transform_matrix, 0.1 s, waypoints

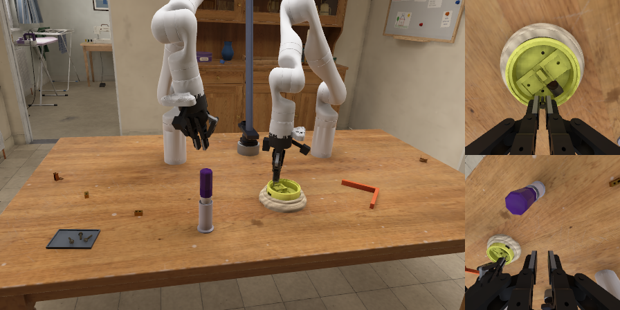R 482 -272 245, -10 21 -97, -54 -83 -12, 15. L 417 -11 95, 0 0 -100, 91 -42 0, 8. Camera 1357 -371 578, -90 20 -39, 20 98 4
right matrix: 0.836 -0.538 -0.104 0.482 -0.510 -0.833 0.213 -0.272 -0.201 -0.125 -0.972 0.245; gripper: 0.015
left matrix: 0.416 0.909 0.003 0.417 0.909 -0.416 -0.004 -0.011 -0.003 0.005 -1.000 0.095; gripper: 0.008

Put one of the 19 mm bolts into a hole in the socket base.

right matrix: 0.275 -0.960 -0.061 0.502 -0.941 -0.281 0.187 -0.373 -0.197 0.006 -0.980 0.209
left matrix: 0.416 0.909 -0.002 0.417 0.909 -0.416 -0.005 -0.012 -0.005 0.000 -1.000 0.088; gripper: 0.000
